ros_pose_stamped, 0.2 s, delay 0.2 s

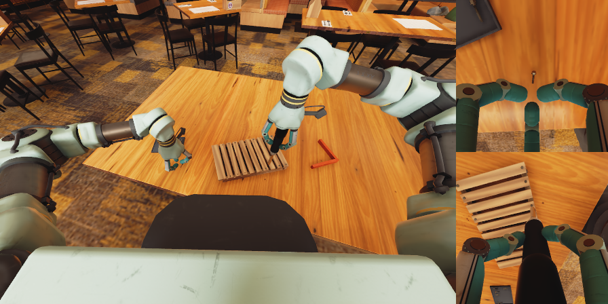R 425 -150 214, -1 1 -100, -87 50 1, 22, tips 0 -17 146, 23 9 146, -13 9 146. L 441 223 34, 0 1 -100, 18 -98 -1, 13, tips 0 15 132, 13 -7 132, -12 -7 132. Base. Camera 100 2 598, 58 1 -81, 2 -100 0
right_pose: {position: {x: 0.4246, y: -0.1497, z: 0.2139}, orientation: {x: 0.501, y: -0.865, z: -0.006, w: 0.004}}
right_gripper: {position: 0.0222}
right_thumb: {thumb_x: 0.0000, thumb_y: -0.0171, thumb_z: 0.1456}
right_index: {index_x: 0.0230, index_y: 0.0086, index_z: 0.1464}
right_middle: {middle_x: -0.0131, middle_y: 0.0087, middle_z: 0.1460}
left_pose: {position: {x: 0.4409, y: 0.2234, z: 0.0337}, orientation: {x: -0.996, y: -0.088, z: -0.003, w: 0.003}}
left_gripper: {position: 0.0135}
left_thumb: {thumb_x: 0.0000, thumb_y: 0.0151, thumb_z: 0.1322}
left_index: {index_x: 0.0129, index_y: -0.0073, index_z: 0.1322}
left_middle: {middle_x: -0.0124, middle_y: -0.0072, middle_z: 0.1322}
base: {forward: 0.0000, left: 0.0000, turn_left: 0.000}

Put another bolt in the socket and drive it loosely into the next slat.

right_pose: {position: {x: 0.4244, y: -0.1498, z: 0.2150}, orientation: {x: 0.501, y: -0.865, z: -0.006, w: 0.004}}
right_gripper: {position: 0.0070}
right_thumb: {thumb_x: 0.0000, thumb_y: 0.0021, thumb_z: 0.1348}
right_index: {index_x: -0.0059, index_y: -0.0045, index_z: 0.1294}
right_middle: {middle_x: 0.0120, middle_y: -0.0043, middle_z: 0.1290}
left_pose: {position: {x: 0.4378, y: 0.2225, z: 0.0058}, orientation: {x: -0.999, y: -0.042, z: 0.004, w: -0.002}}
left_thumb: {thumb_x: 0.0000, thumb_y: 0.0145, thumb_z: 0.1322}
left_index: {index_x: 0.0124, index_y: -0.0072, index_z: 0.1324}
left_middle: {middle_x: -0.0126, middle_y: -0.0074, middle_z: 0.1324}
base: {forward: 0.0000, left: 0.0002, turn_left: 0.000}
